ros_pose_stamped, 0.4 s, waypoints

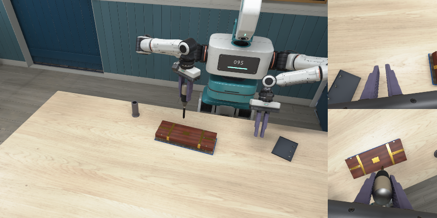R 378 -239 259, 0 1 -100, -58 -81 -1, 37. L 418 137 122, 50 0 -87, 7 -100 4, 17. Base. Camera 1331 -130 938, -76 -17 -62, -22 97 0
right_pose: {position: {x: 0.3776, y: -0.2392, z: 0.2588}, orientation: {x: -0.952, y: 0.306, z: 0.002, w: 0.006}}
right_gripper: {position: 0.0371}
left_pose: {position: {x: 0.4175, y: 0.1370, z: 0.1217}, orientation: {x: 0.965, y: 0.037, z: 0.258, w: 0.011}}
left_gripper: {position: 0.0172}
base: {forward: 0.0000, left: 0.0000, turn_left: 0.000}

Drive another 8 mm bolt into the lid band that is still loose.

right_pose: {position: {x: 0.3518, y: -0.2892, z: 0.2286}, orientation: {x: -0.941, y: 0.337, z: 0.007, w: 0.004}}
right_gripper: {position: 0.0000}
left_pose: {position: {x: 0.3926, y: 0.2163, z: 0.1096}, orientation: {x: 0.990, y: 0.089, z: 0.112, w: 0.008}}
left_gripper: {position: 0.0141}
base: {forward: -0.0001, left: 0.0000, turn_left: 0.000}
